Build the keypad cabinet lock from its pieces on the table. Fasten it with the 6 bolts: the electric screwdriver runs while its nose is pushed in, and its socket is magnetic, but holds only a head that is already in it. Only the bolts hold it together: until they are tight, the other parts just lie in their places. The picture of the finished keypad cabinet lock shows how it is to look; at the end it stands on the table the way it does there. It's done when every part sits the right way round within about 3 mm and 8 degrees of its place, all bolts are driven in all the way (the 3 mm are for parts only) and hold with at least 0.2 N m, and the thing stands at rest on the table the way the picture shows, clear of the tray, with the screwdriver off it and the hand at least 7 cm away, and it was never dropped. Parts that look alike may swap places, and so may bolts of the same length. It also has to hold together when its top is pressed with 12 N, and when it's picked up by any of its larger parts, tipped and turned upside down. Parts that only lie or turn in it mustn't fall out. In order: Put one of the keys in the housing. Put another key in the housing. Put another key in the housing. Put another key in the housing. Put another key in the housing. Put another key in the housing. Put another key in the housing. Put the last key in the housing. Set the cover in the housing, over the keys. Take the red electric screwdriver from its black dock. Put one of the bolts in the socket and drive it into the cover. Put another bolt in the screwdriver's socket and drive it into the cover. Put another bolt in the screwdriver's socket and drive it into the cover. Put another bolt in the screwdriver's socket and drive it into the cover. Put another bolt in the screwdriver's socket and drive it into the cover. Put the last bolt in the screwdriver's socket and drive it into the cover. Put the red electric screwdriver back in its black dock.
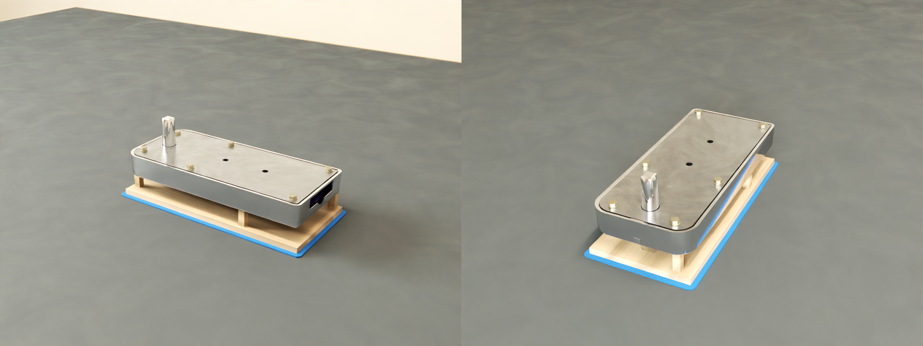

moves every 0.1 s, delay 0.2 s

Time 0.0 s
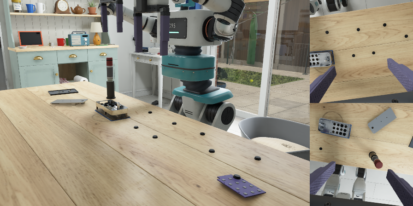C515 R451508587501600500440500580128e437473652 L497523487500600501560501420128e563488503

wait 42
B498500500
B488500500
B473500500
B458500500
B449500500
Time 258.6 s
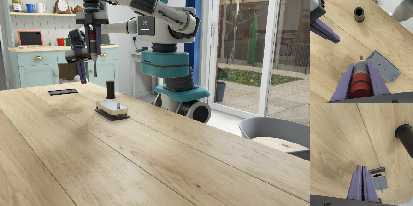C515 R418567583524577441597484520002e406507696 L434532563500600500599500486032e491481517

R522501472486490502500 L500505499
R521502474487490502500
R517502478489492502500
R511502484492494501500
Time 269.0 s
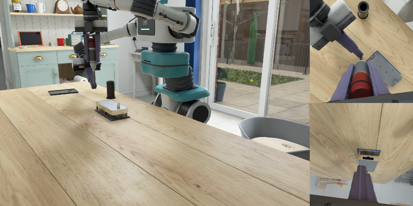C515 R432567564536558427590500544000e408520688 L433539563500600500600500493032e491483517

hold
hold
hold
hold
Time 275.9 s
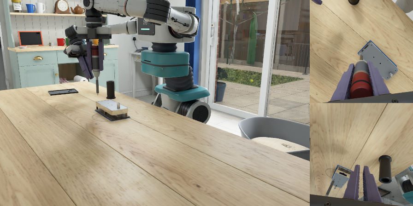C515 R418564602538584460558512581009e408507702 L439548548500600501600500492032e502489508

R470507525507488511500 L499507500
R468508524506488511500e499490497
R467508522506488512500 L500500500
R466508519506488512500
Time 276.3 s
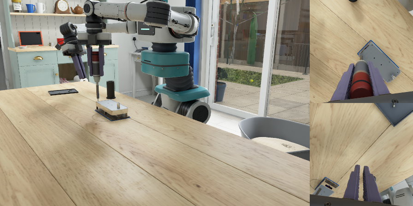C515 R405567614529592475539512591009e407503702 L439552548500600501600500492032e502491507

R466510517506488512500
R464510515505489512500
R463511513505489513500
R463513512505488513500
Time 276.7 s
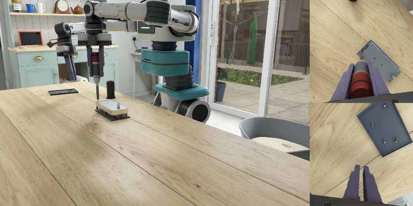C515 R389571622516598487520510598009e407501700 L439552548500600501600500492032e503490507

R464515510505488513500
R466518508504489513500
R471520506504490512500
R481521503503492509500
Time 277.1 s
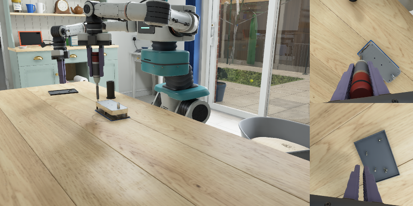C515 R373577627498600495500505600009e406502697 L439552548500600501600500492032e502490507

R491518500501495506500
R497511500
hold
hold
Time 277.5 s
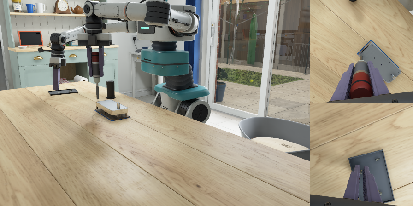C515 R366585628487599498490501599009e406505696 L439552548500600501600500492032e502490507

hold
hold
hold
hold
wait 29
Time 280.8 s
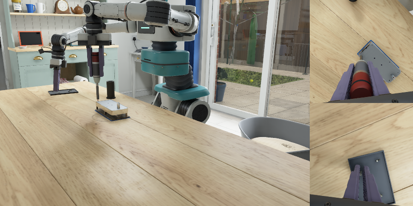C515 R366586628487599498490501599009e406505696 L439552548500600501600500492032e502490507

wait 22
R500501500
R499504500501499500500 L500500500
R499507501 L500501500
R499508501500499501500 L500502499
R500506500 L500502500
L500503500
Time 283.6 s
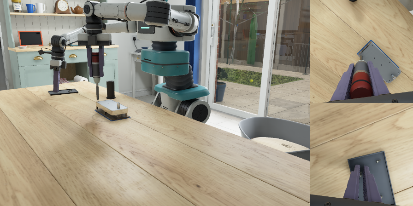C515 R365588628487599498489500599009e406506696 L439553548500600501600500492032e503490507

L500504500
R500502500
R500502500500500499491
hold
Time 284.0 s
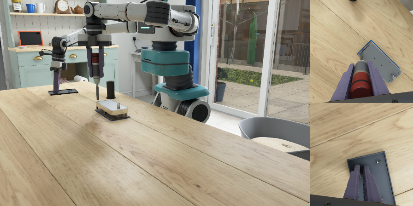C515 R365589628486599498488500599009e406506696 L439553548500600501600500492032e502491507

hold
hold
hold
hold
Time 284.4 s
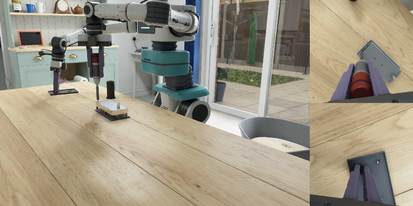C515 R365589628486599498489500599006e406506696 L439553548500600501600500492032e502491507

hold
hold
hold
hold
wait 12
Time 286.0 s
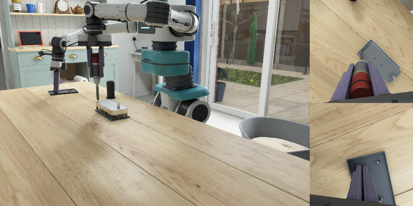C515 R365589628486599498489500599002e406506695 L439553548500600501600500492032e502491507

L501501500
L501500500
hold
L499501501
L499501500
hold
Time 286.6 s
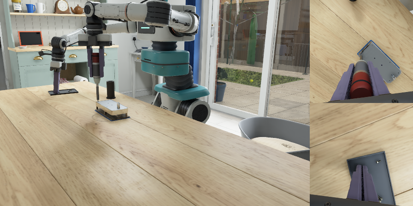C515 R365589628487599498489500599002e406506695 L439553548499600500600501492032e503491507

L500501499
L500502498
L501502499
L501502500
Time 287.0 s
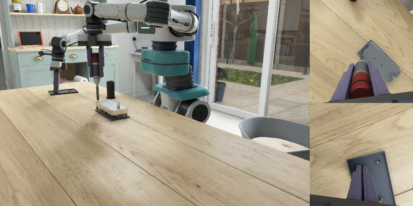C515 R365589628487599498489500599002e406506695 L439553548500600501600500492032e503491507

hold
L500503500
hold
hold
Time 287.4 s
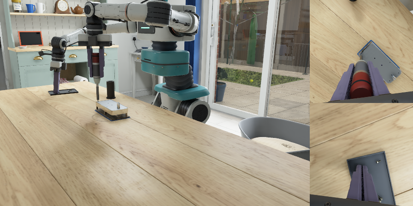C515 R365589628487599498489500599002e406506695 L439553548499600501600501492032e503491507

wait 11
L500501500
L500500500
hold
L499501500
L499501499
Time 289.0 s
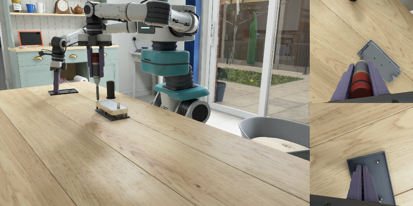C515 R365589628487599498489500599002e406506695 L439553548499600501600501492032e503491507

hold
L501501498
L502501499
L501501500
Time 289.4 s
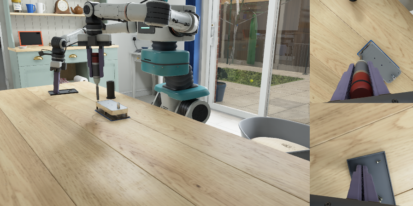C515 R365589628487599498489500599002e406506696 L439553547500600501600500492032e503491507

L500501502
hold
L500500500
L500500499
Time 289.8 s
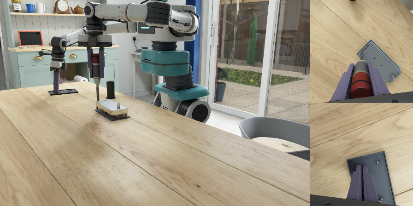C515 R365589628487599498489500599002e406506695 L439554548499600500600501492032e503491507

hold
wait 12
R500501499
R501497499 L499501500
R501490499499501498500 L499504500
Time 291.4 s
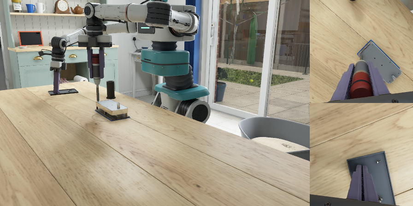C515 R365589628487599498489500599002e406506695 L439554547499600501600501492032e503491507

R503482498499503494500 L500505500
R507479495498504491500 L500507500
R511480490498504490500 L500507500
R514482486498504490500 L500506500
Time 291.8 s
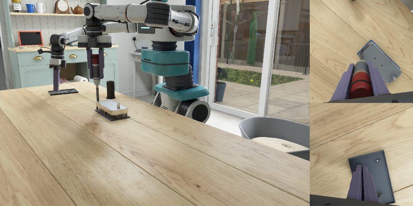C515 R367583627493600497491503600002e406504695 L439555547500600500600500492032e503492507

R516486484498505490500
R517489483497505489500
R518491482497504489500
R518492481498504489500
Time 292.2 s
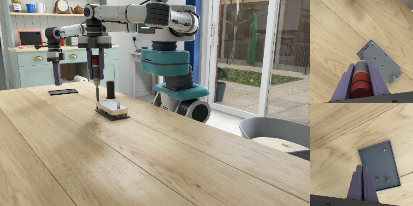C515 R373576621508599493499507600002e405503690 L439555547500600500600500492032e502492507

R518493480498505490500
R518495480497505490500
R519496481497504490500 L500505500
R519497480497505489500
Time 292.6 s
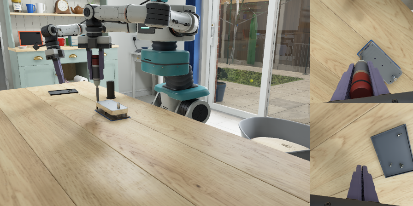C515 R382572613523597489507510599002e405504684 L439555547500600500600500492032e502492507

R519497480497505489500 L500505500500500500500
R519497480498505490500
R519498480498504490500
R519499480497504489500 L500505500
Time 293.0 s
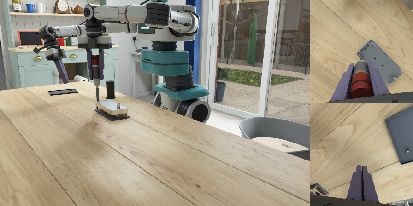C515 R390570604537591482517512598002e406507678 L439555547500600500600500492032e502492507

R519498479497505489500
R520499480497505490500
R520499481497505490500
R519499480497505490500
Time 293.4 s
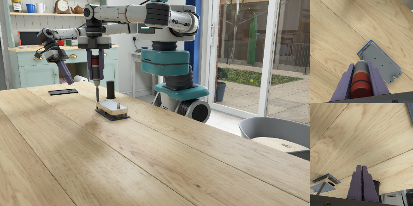C515 R399570595550583476525512596002e407511673 L439555547500600500600500492032e502492507

R519499480497504490500
R519499480498504490500
R519500480498505489500 L500505500
R518499480497505489500
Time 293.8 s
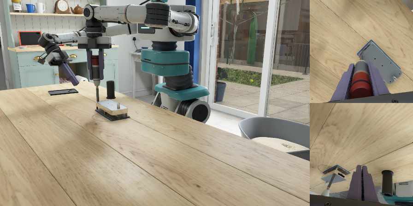C515 R408569587561573469533511594002e409515669 L439555547500600500600500492032e502492507

R519499481497505490500
R518500481497505490500
R519500481497505489500
R518500481498505489500
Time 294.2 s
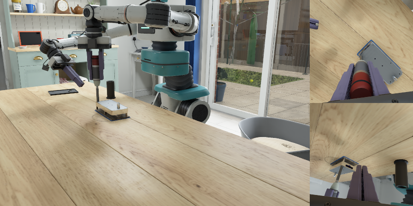C515 R417568578569562462542508590002e411521666 L439556547500600500600500492032e502492507

R518499481497505490500
R519499482497504490500
R518500484498504491500e505509496
R516499485498504492500
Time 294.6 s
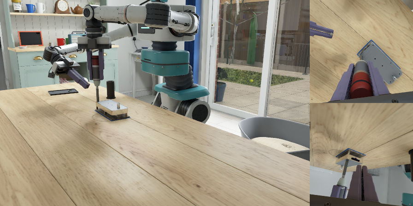C515 R425568570575548455550505587002e414527663 L439556547500600500600500492032e502492507

R513499488498503493500
R509499492498503494500
R505499496 L500504500500501500500
hold
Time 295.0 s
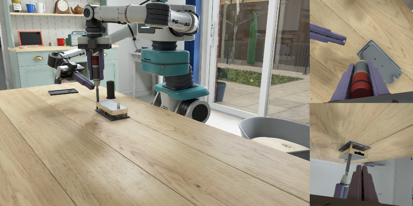C515 R432567564578538450554501584002e416530662 L439556547500600500600500493032e502492507

R500500499
hold
hold
hold
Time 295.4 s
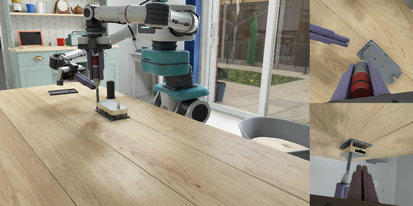C515 R433567563578536449555500584002e416531663 L439556547500600500600500493032e502492507

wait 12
L500498500
L500489501
L499477504
L497464508
L494460513
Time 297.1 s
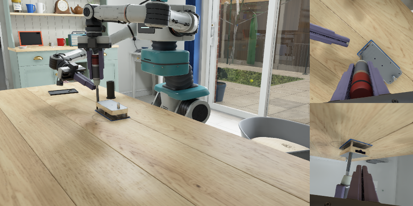C515 R433567563578536449555500584002e416531663 L439553548500600500600500492032e502490508

L492461518
L490468523
L489478524
L492493517
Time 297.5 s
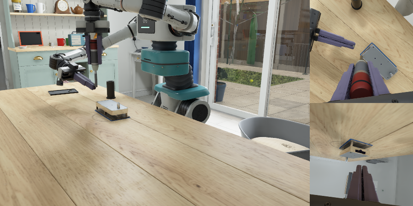C515 R433567563578536449555500584002e416531663 L436536554500600500600500492032e495482513

L495505509
L498507504
L500503501
hold
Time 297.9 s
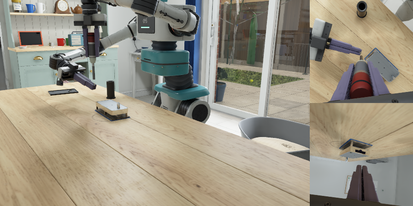C515 R433567563578536449555500584002e416531663 L433534561500600500600500492032e491481516

hold
hold
hold
hold
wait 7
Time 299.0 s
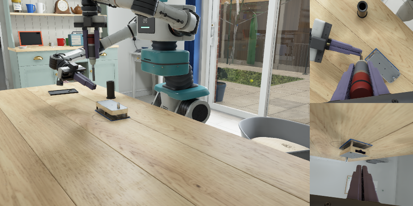C515 R433567563578536449555500584002e416531663 L433535561500600500600500492032e491482516

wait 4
L500500501
L500502503
L500504504
L501505505
L501504504
L500503502
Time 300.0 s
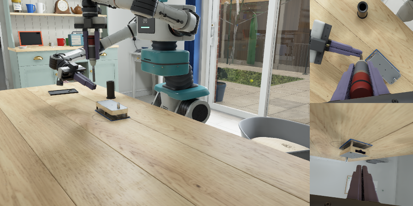C515 R433567563578536449555500584002e416531663 L433536562500600500600500492032e491482516

L500503500
L500503500
L500502500
R500498500
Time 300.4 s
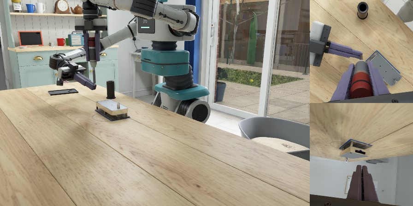C515 R433568563578537449555500583002e416531663 L433538563500600500600500492032e490483516

hold
hold
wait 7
L501501500500495500500e501497500
L501501500500477500500
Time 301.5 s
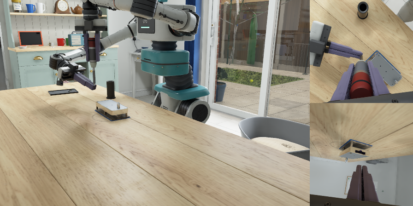C515 R433568563578537449555500584002e416531663 L433538563500600500600500492032e490483516

R500498500500500499500 L501500500500459500500
L501501500500451499500
L501501501500450500500
L501501501500450500500e502492501
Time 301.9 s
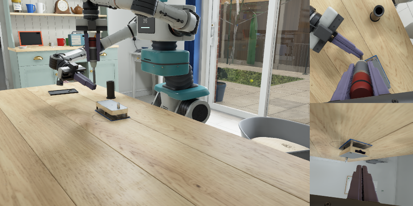C515 R433567563578537449555500584001e416530662 L433538563500600500590500544032e491481516

R499499501 L500501501500450500500
L499501500501450499500
L500500499501460499500
L501500499500497500500
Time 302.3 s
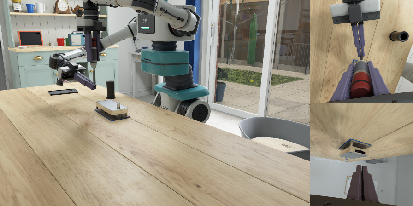C515 R433567563578536449555500584001e416531663 L433538563500600500534500594032e492478517

L501499499499533500500
L502499499499547499500
L502500500499550499500e499503500
L501500500500550499500
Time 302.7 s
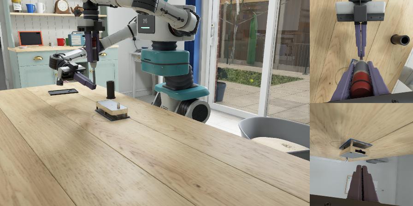C515 R433567563578536449555500584001e416531663 L433538563500600500560500580032e492480516

L500499500500550499500
L499499500500550499500
L500500500500543499500
L500500501500516500500
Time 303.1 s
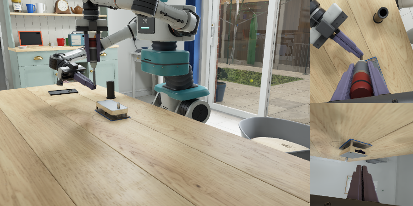C515 R433567563578536449555500584001e416531663 L433538563500600501599500516032e491482516

L501500500500493500500
L501499500500496500500
L500500500500506500500
L500500501500506499500
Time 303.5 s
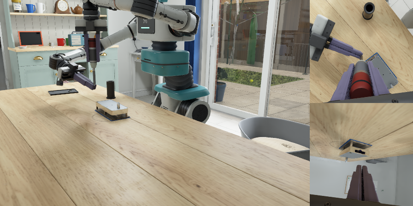C515 R433567563578536449555500584002e416531663 L433538563499600501600501505032e491483516

hold
hold
L501499500500500500500
hold
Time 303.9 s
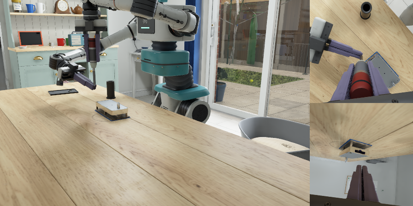C515 R433567563578536449555500584002e416531663 L433539563500600500600500500032e491483516

hold
L500500500
hold
hold
hold
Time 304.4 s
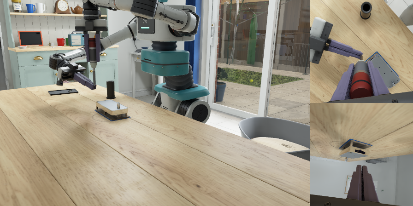C515 R433567563578536449555500584002e416531663 L433538563500600500600500500032e491483516

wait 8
R500500500500500500514
R500500500500500500508
hold
hold
hold
hold
hold
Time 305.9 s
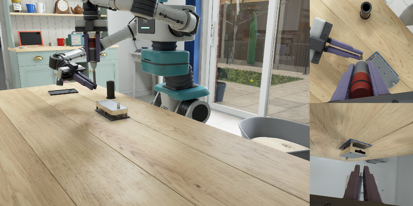C515 R432567563578536449555500584009e416531663 L433539563500600500600500500032e491483516

R495498507502500502500 L504497497
R489495517505501505500 L509496494
R489494528508502508500 L515495490
R495496537510503511500 L519495486e520497488
R499497542512503512500 L522496482
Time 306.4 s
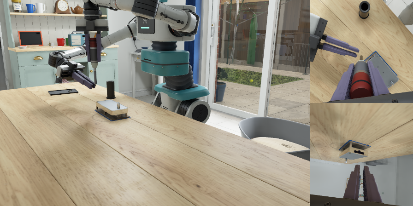C515 R429566568575543450556498583009e412527671 L436538561500600500600500500032e494483513

R500499544513503512500e491475541 L524497480
R497500543513502512500 L524498479
R495501544512502512500 L524500479
R491502543512502511500 L523503479
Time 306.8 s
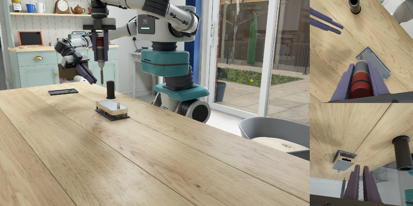C515 R428565587562565456561495579009e408517690 L446537553499600500600501500032e506483507

R487502542513502511500 L523504479
R483502541513503512500 L523508479
R479503540513503512500 L522511480
R474504538513502512500e501481512 L518515483
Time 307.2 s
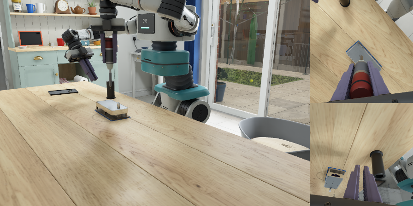C515 R423566606547582468566492575009e408508702 L456538544499600501600501500032e519487502

R470504534513502512500 L513518486e520508496
R467504530513503512500 L509518491
R464505527513503512500 L505516495
R461506524513503513500 L502514498
